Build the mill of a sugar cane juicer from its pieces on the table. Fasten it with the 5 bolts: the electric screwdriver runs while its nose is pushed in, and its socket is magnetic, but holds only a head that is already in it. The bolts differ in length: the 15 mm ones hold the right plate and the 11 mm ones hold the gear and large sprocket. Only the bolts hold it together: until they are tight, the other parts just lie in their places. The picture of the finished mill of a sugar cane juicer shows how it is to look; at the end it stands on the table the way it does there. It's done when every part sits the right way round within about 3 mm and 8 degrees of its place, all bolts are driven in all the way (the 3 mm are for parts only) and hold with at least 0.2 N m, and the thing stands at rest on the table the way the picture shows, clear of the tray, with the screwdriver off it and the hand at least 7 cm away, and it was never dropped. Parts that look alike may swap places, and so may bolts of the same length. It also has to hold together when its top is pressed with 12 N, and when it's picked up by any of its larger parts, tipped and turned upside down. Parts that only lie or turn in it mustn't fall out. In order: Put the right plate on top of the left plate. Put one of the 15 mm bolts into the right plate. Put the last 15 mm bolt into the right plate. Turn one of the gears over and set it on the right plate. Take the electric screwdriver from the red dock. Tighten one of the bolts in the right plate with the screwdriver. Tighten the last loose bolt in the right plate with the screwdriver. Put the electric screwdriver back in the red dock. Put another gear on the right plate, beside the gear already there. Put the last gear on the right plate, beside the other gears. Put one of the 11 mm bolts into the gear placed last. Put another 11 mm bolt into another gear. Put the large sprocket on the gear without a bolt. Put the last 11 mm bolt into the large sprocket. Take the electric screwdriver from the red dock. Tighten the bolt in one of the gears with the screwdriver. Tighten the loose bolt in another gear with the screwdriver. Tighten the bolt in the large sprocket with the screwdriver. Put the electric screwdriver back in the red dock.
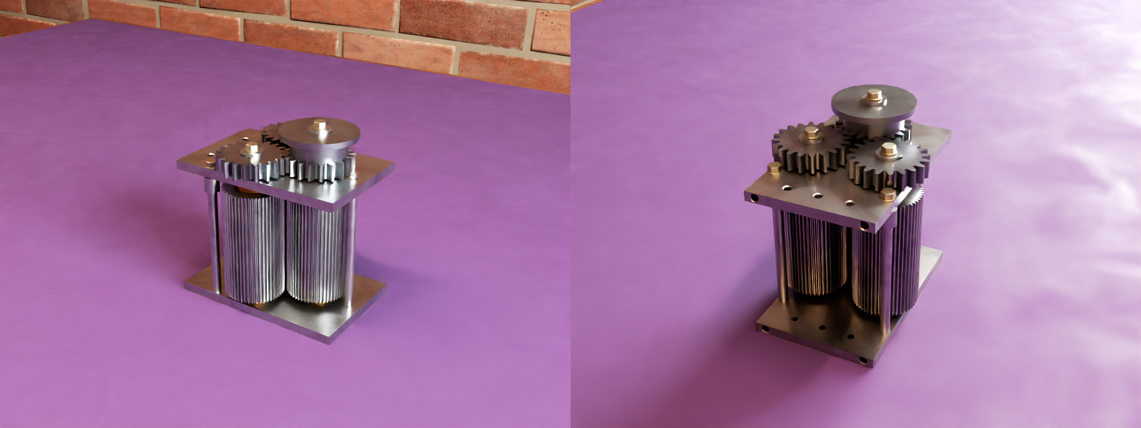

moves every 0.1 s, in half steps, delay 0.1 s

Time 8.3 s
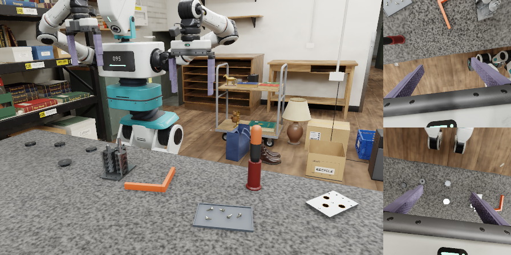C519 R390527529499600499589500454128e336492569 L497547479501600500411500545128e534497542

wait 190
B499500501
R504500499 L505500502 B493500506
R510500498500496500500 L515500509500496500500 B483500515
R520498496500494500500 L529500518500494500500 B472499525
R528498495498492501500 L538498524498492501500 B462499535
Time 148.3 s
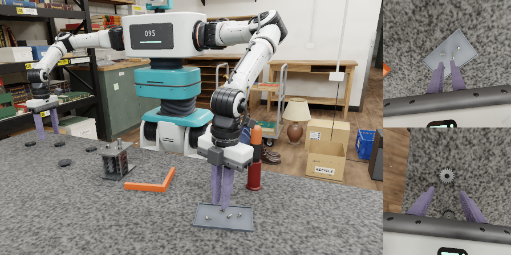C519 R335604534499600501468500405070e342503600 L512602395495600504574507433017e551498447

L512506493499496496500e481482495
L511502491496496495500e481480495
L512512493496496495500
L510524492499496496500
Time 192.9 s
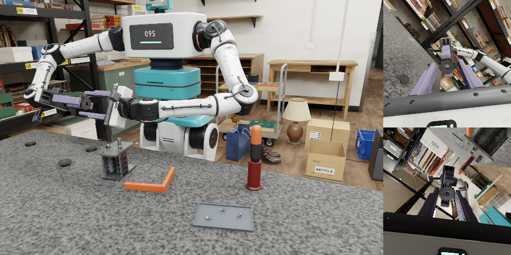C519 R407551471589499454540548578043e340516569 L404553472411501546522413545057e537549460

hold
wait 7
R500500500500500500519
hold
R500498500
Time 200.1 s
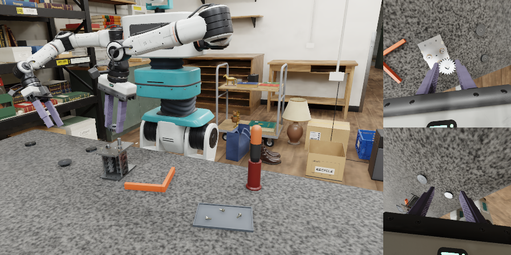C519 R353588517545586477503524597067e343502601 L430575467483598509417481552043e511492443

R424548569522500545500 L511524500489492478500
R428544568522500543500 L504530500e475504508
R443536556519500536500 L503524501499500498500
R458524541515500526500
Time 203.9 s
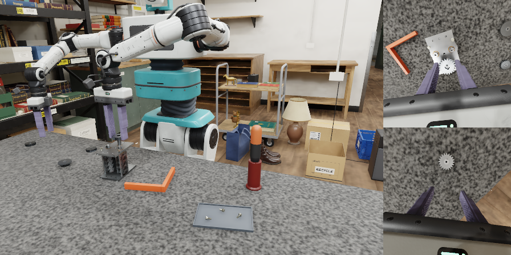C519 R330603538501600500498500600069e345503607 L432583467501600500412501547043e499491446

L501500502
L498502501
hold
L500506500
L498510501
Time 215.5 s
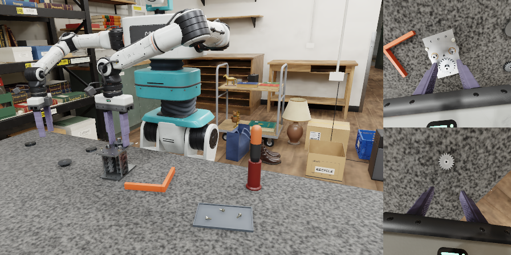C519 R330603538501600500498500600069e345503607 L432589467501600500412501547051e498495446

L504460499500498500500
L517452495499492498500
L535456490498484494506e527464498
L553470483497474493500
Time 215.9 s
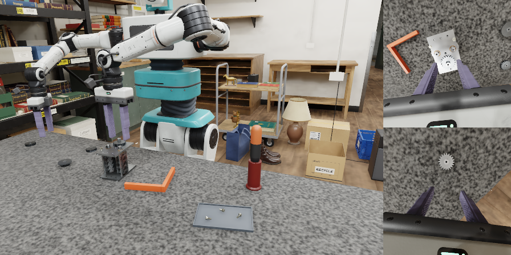C519 R330603539501600500498501600069e345503607 L434581467502600500410501544051e500491445

L573482477495466493505
L584486473493460492500
L588486473492456490500e561474497
L590484472492456490500
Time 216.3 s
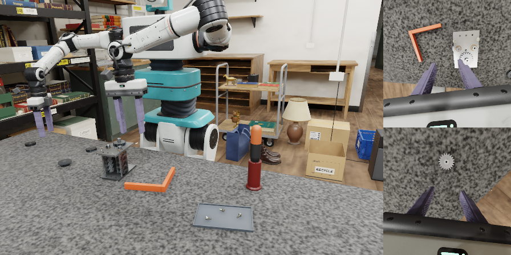C519 R330603538501600499498501600069e345503607 L449576462507600497402507521056e512485444

L594484471492456490504
R500500500 L596488472490456491500
L595492473488458492505e570484508
L593496473488458492500
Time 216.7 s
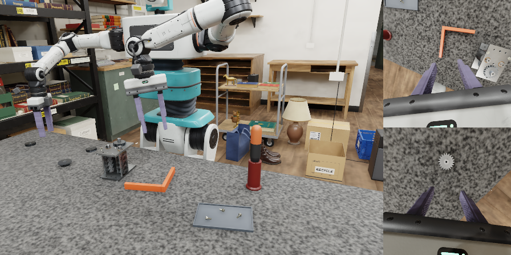C519 R330603538501600500498501600069e345503607 L469573457514599494402513487057e528481444

L594500475488456492500
L595502474486456493500
L595504473484458493500
L593508473484458493500
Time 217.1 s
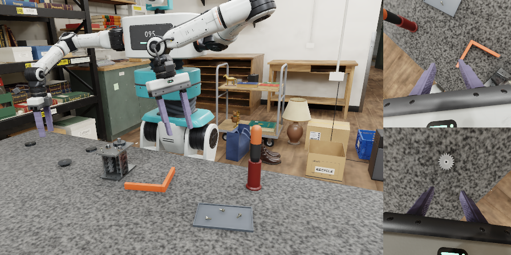C519 R330603539501600500498500600069e345503606 L490572451521597490412515454061e544480447

L591512474483458494500e573532525
L589514475483458494500e576548528
L587514476483460496500
L582514478483464496500
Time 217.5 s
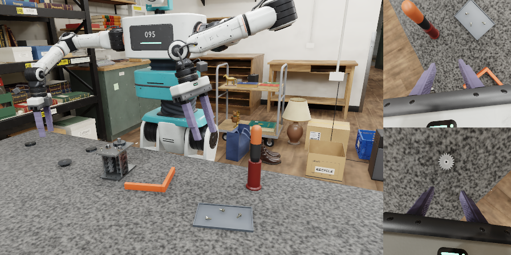C519 R330603539501600500498501600069e345503606 L510575446528595486432510427061e561487453

L574514481483468496500e554534537
L562514482488478496500
L550510480493486499500
L540510482
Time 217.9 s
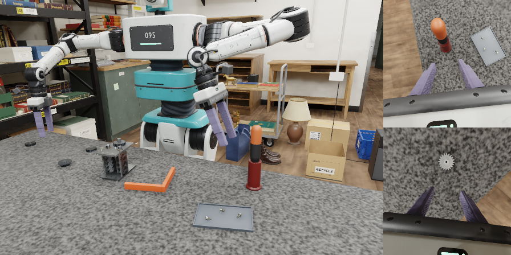C519 R330603538501600499498501600069e345504607 L526578441534593483452502413061e574495461

L531510485
L516506491499500498500
hold
hold
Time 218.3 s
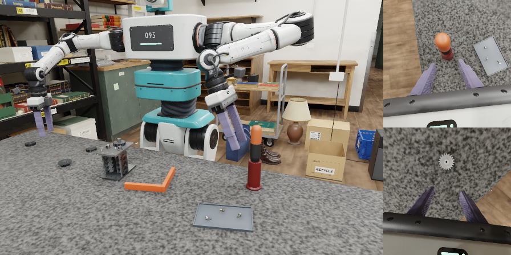C519 R330603538501600499498501600069e345504607 L533580438534592483454501411061e579497466

hold
hold
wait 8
L506502498
L520506490
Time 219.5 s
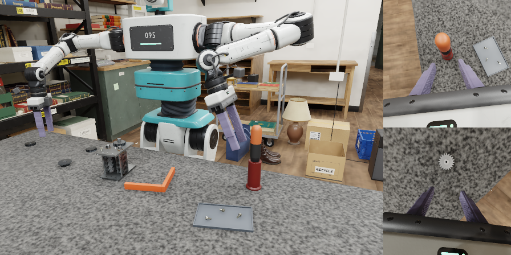C519 R330603539501600500498500600069e345504607 L533580438535592483454501411061e579497466

L532510483500500500496
L539512480
L543512478500500500491
L539510480
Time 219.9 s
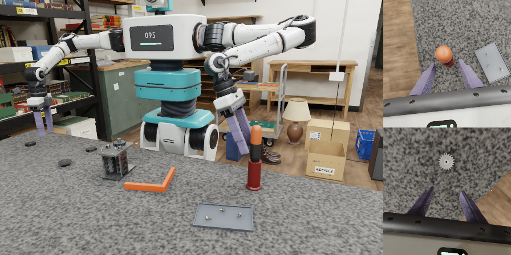C519 R330603538501600499498501600069e345504607 L540582434535592483454501411061e583499470

L530506484
L517504493
hold
L500500500
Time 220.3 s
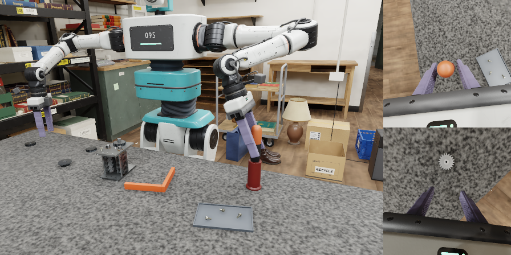C519 R330603539501600500498501600069e345504607 L545583432535592483454501411052e586501475

L498500501500500500460
L500500500500500500460
L500500500500500500460
hold
L500500500500500500460
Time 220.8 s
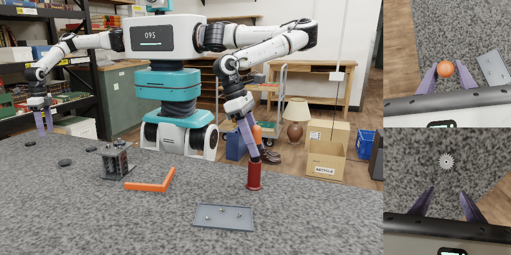C519 R330603539501600500498500600069e345504607 L545583432535592483454501411035e586502475

L500500500500500500490
L500500500500500500490
L500500500500500500490
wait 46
L500494500
L500476500
L500454500
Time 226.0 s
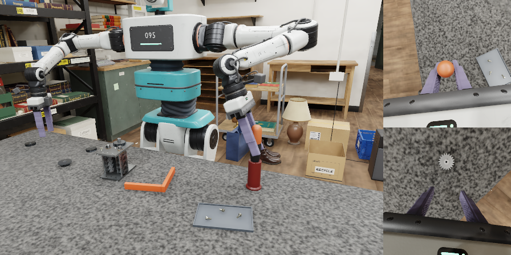C519 R330603538501600500498500600069e345504607 L545583432535592483454501411031e586502475

L498434501
L497424499
L499422498
L497428499
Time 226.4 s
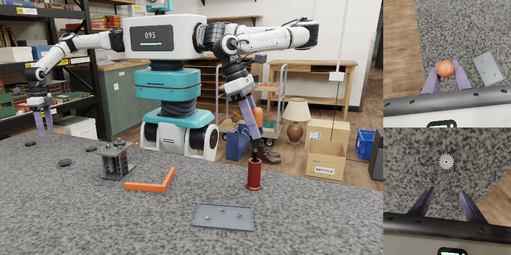C519 R330603538501600500498500600069e345504607 L545568431534592483454500411031e588501477

L488438503500504500500
L474450504502510499500
L451468507503516501500
L431486511503522503500
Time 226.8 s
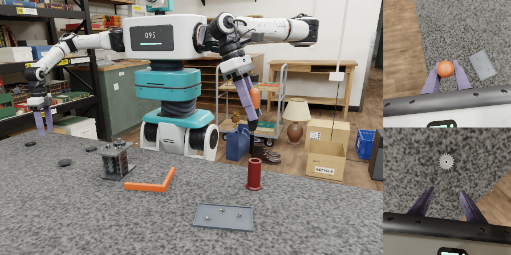C519 R330603539501600500498500600069e345504607 L541556432533593482450501414031e587499475

L413496514504530505500
L403498516506534504500
L397498518504534505500
L396496520502534506500e440464449
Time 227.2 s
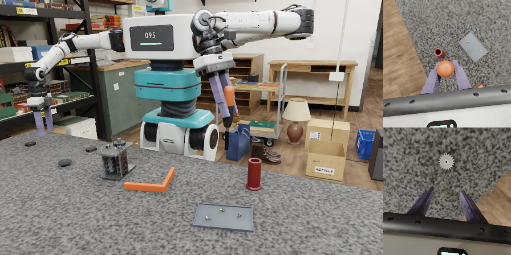C519 R330603538501600500498500600069e345504607 L522555435526594478431502427031e578493466

Re499494496 L398494520501534504500
L400496519501534504500e430470455
L399498517503536503500
L396494514501536504500
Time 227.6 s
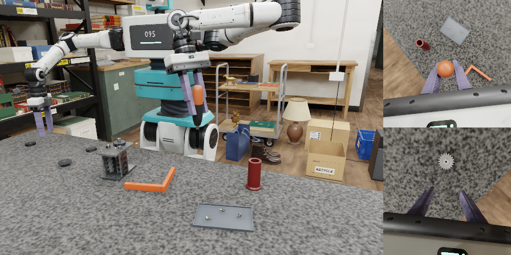C519 R330603539501600500498500600069e345503606 L500554439518595474415502448031e563486454

L398494513499534503500e421478469
L399492513497534503500
L398492515497534503500
L400494519496536501500
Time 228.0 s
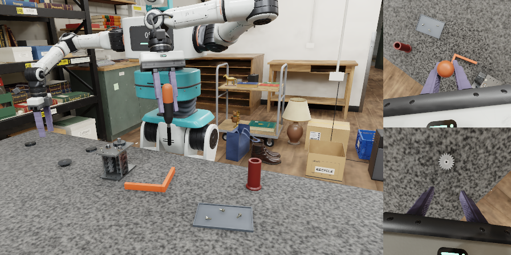C519 R330603538501600500498501600069e345504607 L477553442509595470404500472031e545482447

L400496519496536501500e416484489
L400496519496534501500
L402496518496534500500
L403496516494534500500
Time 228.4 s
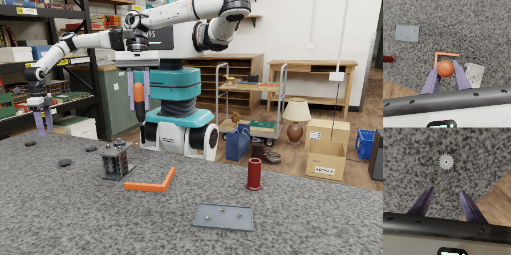C519 R330603539501600500498500600069e345503606 L455553446501594466400500498031e526479445

L415496513494530500500
L430498513494524502500e447494508
L452506509496516501500
L474510504498508501500
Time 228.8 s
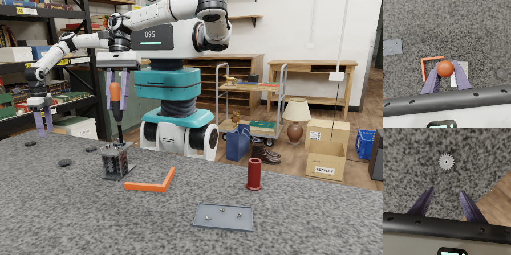C519 R330603538501600500498500600069e345503606 L437552449493592462402501519031e511478446

L490508502
hold
hold
hold
hold
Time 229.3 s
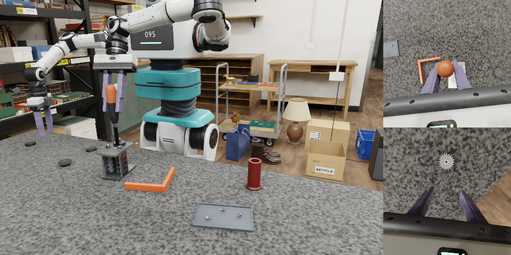C519 R330603538501600500498500600069e345503606 L435554449492592462402500521031e508479446

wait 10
L501502502500502500500
L499506503
L499510503
L501510502
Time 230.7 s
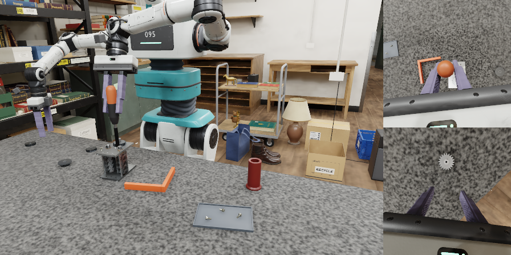C519 R330603538501600500498500600069e345503606 L435555449492592462402500522031e508480446

L500510500
L500510500
L500508500
L501508502
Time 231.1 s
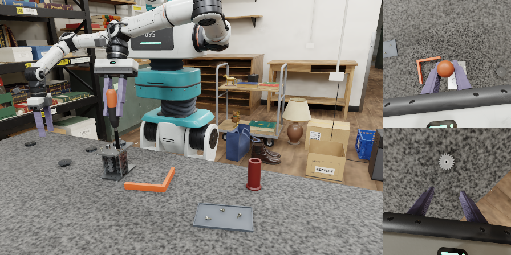C519 R330603538501600500498500600069e345503606 L435558449492592462402501521031e507481445

L500506500
hold
L500502500
hold
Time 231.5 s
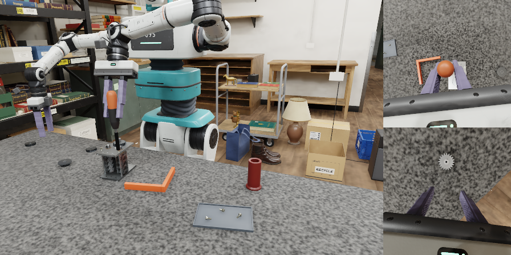C519 R330603539501600500498501600069e345503606 L435559449492592462402501522031e507482445

L501502502
L501504504
L499504503
L498504501
L499506498
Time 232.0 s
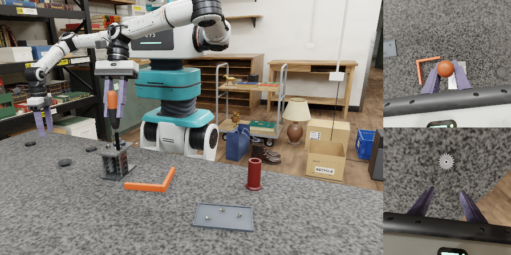C519 R330603539501600500498501600069e345503606 L435559450492592462402501522031e507482445

L500508500
L500510500
L500512500
hold
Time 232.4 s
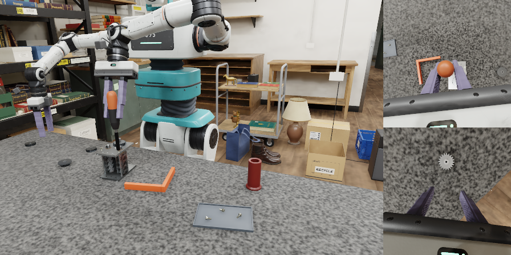C519 R330603539501600499498501600069e345503606 L435559449492592462402501522031e507482445

L501510497
L501512497
hold
hold
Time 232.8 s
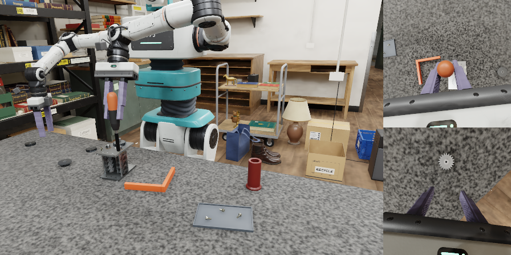C519 R330603539501600499498501600069e345503606 L435560449492592462402500522031e507483445

hold
L500508500
hold
hold
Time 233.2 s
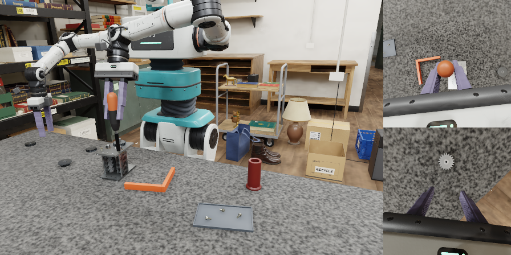C519 R330603539501600499498501600069e345503606 L435560449492592462402501522031e507483445

L500508500
L500510500
hold
hold
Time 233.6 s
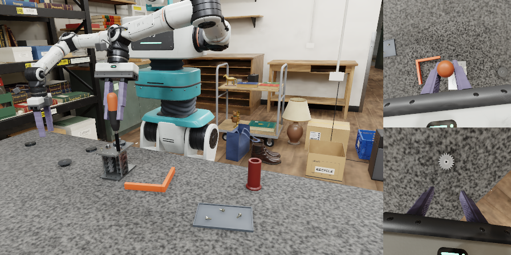C519 R330603539501600499498501600069e345503606 L435560449492592462402501521031e507483445

hold
hold
hold
hold
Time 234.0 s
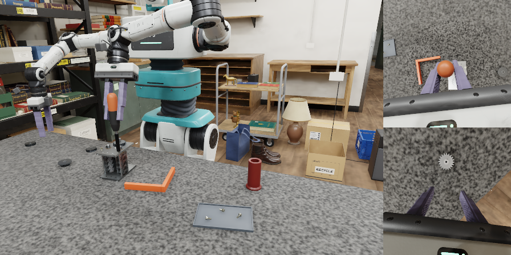C519 R330603539501600499498501600069e345503606 L435561449492592462402501521031e507483445

L500508500
L500510500
hold
hold
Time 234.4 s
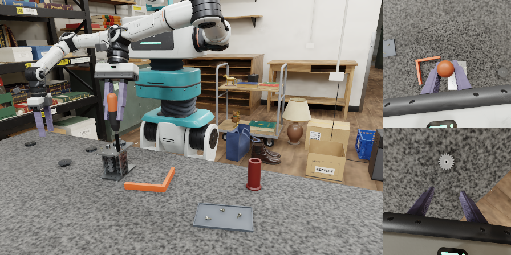C519 R330603539501600499498501600069e345503606 L435561449492592462402501521031e507483445

hold
hold
L500510500
hold
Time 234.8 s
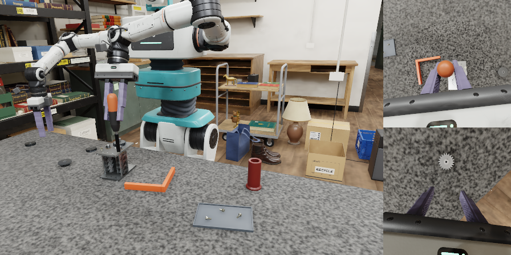C519 R330603539501600499498501600069e345503606 L435561449492592462402501521031e507483445

hold
hold
L500510500
hold
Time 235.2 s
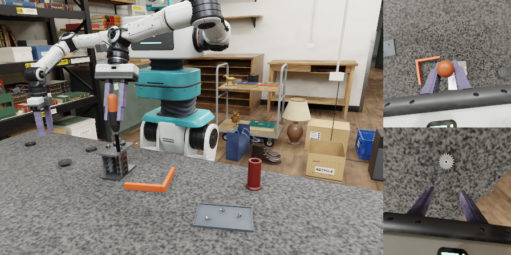C519 R330603539501600499498501600069e345503606 L435561449492592462402501521031e506483445

hold
hold
hold
L500510500
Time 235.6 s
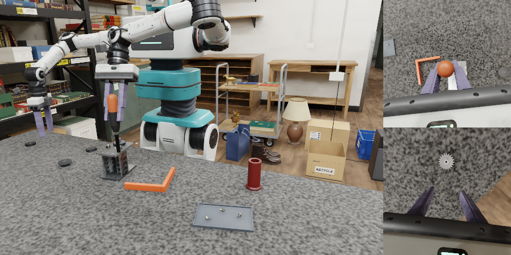C519 R330603539501600499498501600069e345503606 L435561449492592462402501521031e506483445

hold
hold
L499510498
hold
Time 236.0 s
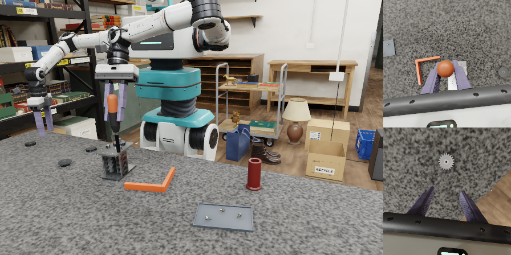C519 R330603539501600499498501600069e345503606 L435562449492592462402501521031e506483445

hold
hold
L500510500
hold
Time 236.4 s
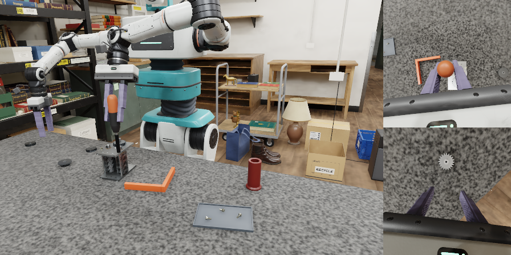C519 R330603539501600499498501600069e345503606 L435562449493592462402501521031e506484445

hold
hold
hold
hold
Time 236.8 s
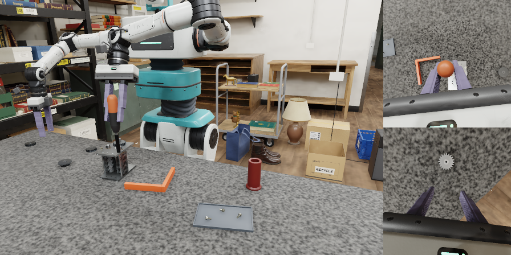C519 R330603539501600499498501600069e345503606 L435562449492592462402501521031e506484445

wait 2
L499506498
L499492498
L499478498
L499468498
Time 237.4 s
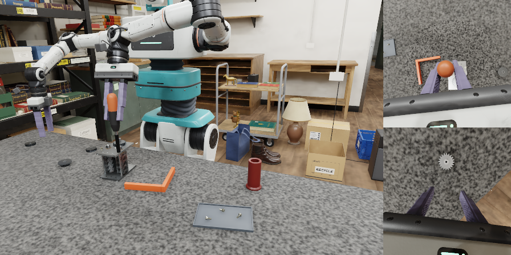C519 R330603539501600500498500600069e345503606 L435561449492592462402501521031e507483445

L496458501e500474506
L483466507
L468480511
L451490518
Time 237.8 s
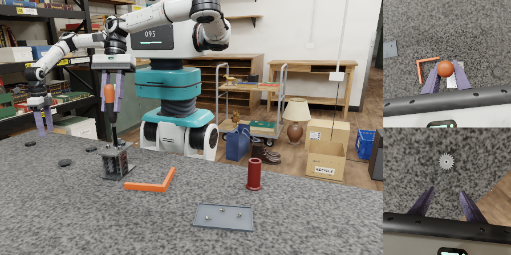C519 R330603539501600500498500600069e345503606 L433554450492592462402501521031e506479446

L442494521
L447498519500500500500
L460504514
L477516507
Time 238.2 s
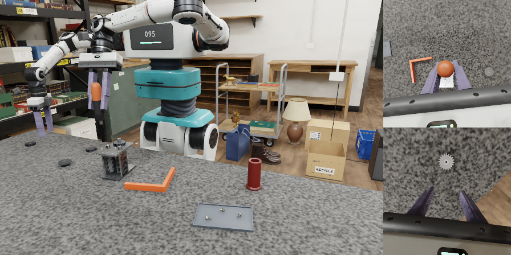C519 R330603539501600500498500600069e345503606 L422553454493592463402501521031e495480450

L491522504
L498514501e498502501
hold
hold
